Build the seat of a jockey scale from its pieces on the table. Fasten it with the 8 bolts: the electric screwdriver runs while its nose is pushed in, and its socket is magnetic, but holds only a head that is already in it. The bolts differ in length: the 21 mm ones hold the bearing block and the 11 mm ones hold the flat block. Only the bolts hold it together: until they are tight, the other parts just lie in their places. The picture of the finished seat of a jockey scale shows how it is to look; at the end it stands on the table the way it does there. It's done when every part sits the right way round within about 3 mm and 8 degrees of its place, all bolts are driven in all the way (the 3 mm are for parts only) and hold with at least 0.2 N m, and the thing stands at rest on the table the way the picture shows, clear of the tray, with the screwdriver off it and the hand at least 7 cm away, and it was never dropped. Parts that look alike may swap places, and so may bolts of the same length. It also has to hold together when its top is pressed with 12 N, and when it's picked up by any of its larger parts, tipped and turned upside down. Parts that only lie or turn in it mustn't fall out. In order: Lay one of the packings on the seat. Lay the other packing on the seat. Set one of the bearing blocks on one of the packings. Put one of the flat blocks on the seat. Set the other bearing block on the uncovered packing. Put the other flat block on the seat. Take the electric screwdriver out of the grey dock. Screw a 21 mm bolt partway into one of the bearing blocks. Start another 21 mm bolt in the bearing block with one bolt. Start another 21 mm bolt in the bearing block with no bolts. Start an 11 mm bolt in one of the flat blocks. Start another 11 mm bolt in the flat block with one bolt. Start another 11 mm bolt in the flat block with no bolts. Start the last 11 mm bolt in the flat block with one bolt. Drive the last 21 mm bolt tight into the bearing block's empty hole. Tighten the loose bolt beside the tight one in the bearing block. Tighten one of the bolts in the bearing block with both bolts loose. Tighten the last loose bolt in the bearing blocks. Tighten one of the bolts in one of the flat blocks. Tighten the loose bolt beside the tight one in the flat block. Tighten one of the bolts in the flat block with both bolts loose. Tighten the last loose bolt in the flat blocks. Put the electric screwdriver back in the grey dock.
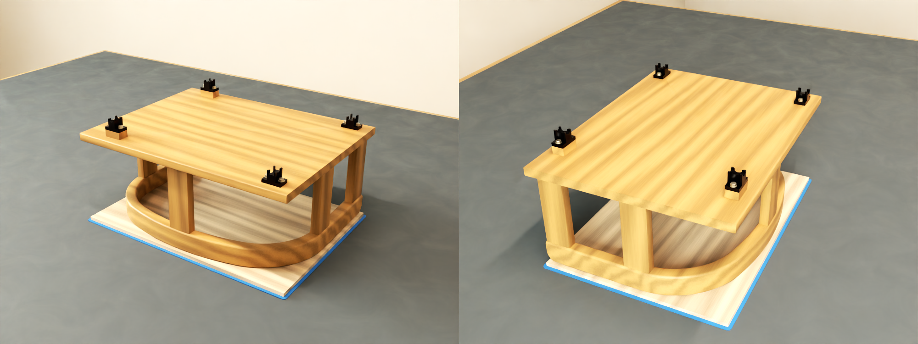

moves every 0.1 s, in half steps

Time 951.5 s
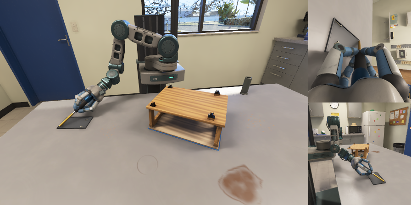C530 R392594405437541434423454544016t500483654i518500655m500518655r482500655e452505462

R498502499525484524500i470499479m503467475r532499478e498502499
R498502499523484525500i470499479m503467476r531499478e494502500
R498502499520486521500i470499479m503467476r531499478
R498498499513492511500i470499479m503467476r531499478
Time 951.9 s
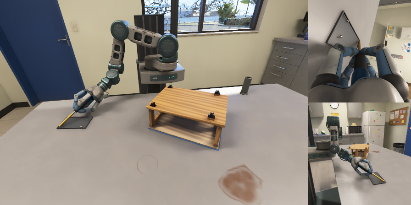C530 R392594405438541433429436527016t500483654i518500655m500518655r483500655e452506462

R499498496i470499479m503467475r531499478
R499496496i470499479m503467475r531499478
R499496496i470499479m503467475r531499478
R499496496t501518489i470499479m503467475r531499478
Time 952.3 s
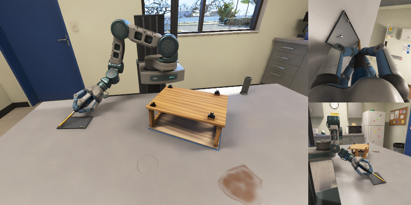C530 R392593405438542434429435526016t500483654i518500655m500517655r482500655e453505462

R499496498t501518489i470499479m503467475r532499478
R499494498i470499479m503467476r532499478
R500494500i470499479m503467476r531499478
R503494503i470499479m503467476r532499478
